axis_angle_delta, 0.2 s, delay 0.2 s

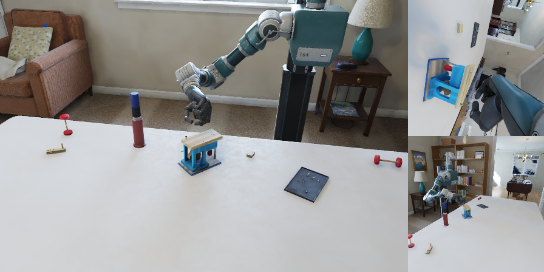R 508 -409 142, 85 -26 -45, 29 96 -1, 0, tips 17 37 107, 18 57 108, 7 43 74, -10 40 66, -21 39 59. Base. Camera 1442 -235 662, -85 -12 -51, -15 99 1

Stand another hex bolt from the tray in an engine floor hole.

position: -1.2 -1.3 0.1; rotation: 0.32 0.72 -0.62 27.3; gripper: 0.0; thumb: 0.0 0.0 0.0; index: 0.0 -0.1 0.0; middle: 0.0 0.0 0.0; ring: 0.0 0.0 -0.1; little: 0.1 0.0 -0.1
base: 0.0 0.0 0.0
